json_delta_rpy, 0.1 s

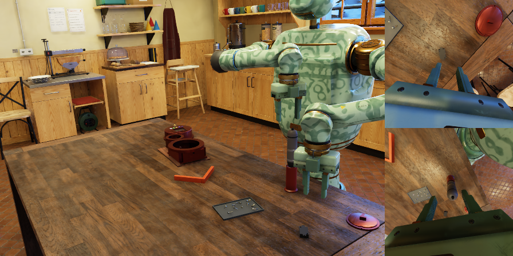R 298 91 279, -1 0 -100, -94 34 1, 60. L 469 350 144, -1 0 -100, -40 92 0, 37. Base. Camera 1216 921 615, -51 -81 -29, -84 54 -6

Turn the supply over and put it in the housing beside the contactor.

{"left": {"position": {"x": 3.8, "y": -5.2, "z": -18.5}, "rotation": {"roll": 0.1, "pitch": 0.0, "yaw": 5.4}}}
